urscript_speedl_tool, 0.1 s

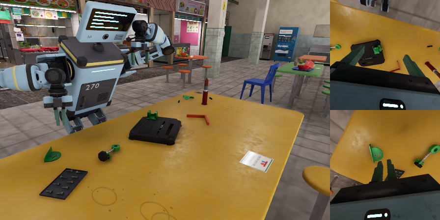R -460 387 842, 6 98 -19, 93 2 37, 13. L -150 167 1297, 0 100 0, 62 0 79, 110. Base. Camera 529, 1 35 94, 100 -3 0

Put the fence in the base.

speedl(in_tool([-0.022, -0.138, 0.166, 0.07, -0.14, 0.36]), a=5) # right
rq_move(225) # right
speedl(in_tool([0.000, 0.000, 0.000, 0.00, 0.00, 0.00]), a=5) # left
rq_move(0) # left
set_base([0.000, 0.000, 0.00])
